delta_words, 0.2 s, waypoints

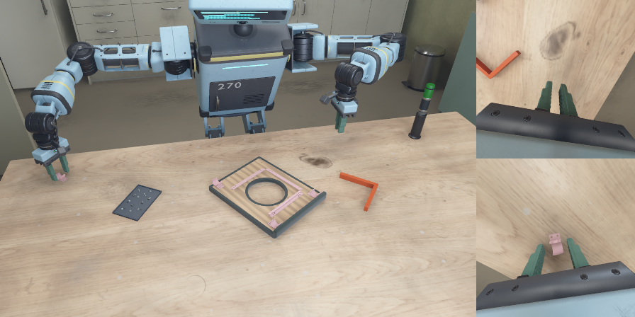R -645 849 1048, 0 100 -1, -44 -1 -90, 44. L 360 744 1166, 0 100 0, -18 0 98, 15. Base. Camera 876, -1 60 80, 100 1 0

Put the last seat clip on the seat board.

R down 11 away 1 B500500500
